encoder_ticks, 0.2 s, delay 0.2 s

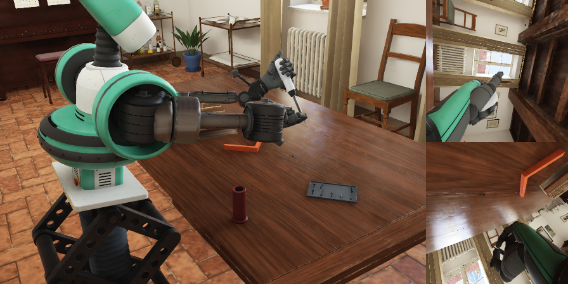R joints 88 18 -100 73 14 -35 -37, 730 5 158, 98 -18 -4, 12 79 -61, 0, tips 18 38 106, 19 56 106, 7 45 62, -10 43 56, -22 42 51. L joints 66 25 -64 67 89 39 95, 731 94 362, 35 -56 75, -91 -39 14, 0, tips 68 -95 79, 21 -36 80, 5 -30 69, -11 -28 66, -27 -36 71. Torso joints 230. Base. Camera -230 -1033 706, 44 79 -41, 86 -50 -4
3051,2251,905,2882,2204,1652,1626,0,18,38,106,19,56,106,7,45,62,-10,43,56,-22,42,51,2796,2337,1315,2813,3061,2495,3134,0,68,-95,79,21,-36,80,5,-30,69,-11,-28,66,-27,-36,71,230,0,0,2048

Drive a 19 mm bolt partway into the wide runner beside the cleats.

3052,2251,905,2882,2206,1651,1626,5,17,33,106,18,62,107,7,44,71,-10,40,62,-22,39,55,2795,2338,1318,2818,3068,2492,3129,0,64,-95,80,22,-37,73,5,-32,63,-12,-30,60,-27,-36,68,230,0,0,2048
